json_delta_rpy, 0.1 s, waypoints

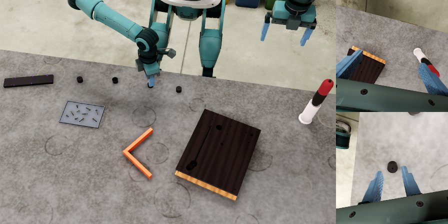R 475 -78 803, 0 0 -100, 87 50 0, 35. L 460 347 1074, 0 -1 -100, 0 100 -1, 110. Base. Camera 1261 121 1830, -53 -9 -84, -17 99 0

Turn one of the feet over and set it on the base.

{"right": {"position": {"x": 0.0, "y": 0.8, "z": -16.9}, "rotation": {"roll": 0.0, "pitch": 0.4, "yaw": 0.3}}}
